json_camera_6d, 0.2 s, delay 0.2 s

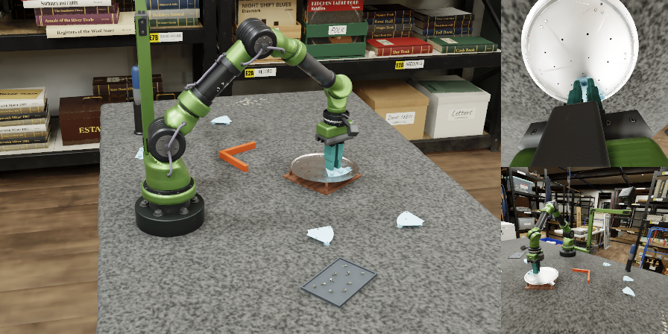R 226 -8 1688, 0 90 43, 83 -23 50, 13. Camera 1534, 1 -90 -43
{"arm": {"position": [0.226, -0.008, 1.688], "rotation": [-0.551, -0.360, 0.753, 0.835, -0.233, 0.499], "gripper": 0.013}}

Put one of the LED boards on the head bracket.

{"arm": {"position": [0.225, -0.001, 1.690], "rotation": [-0.551, -0.359, 0.753, 0.835, -0.232, 0.500], "gripper": 0.011}}
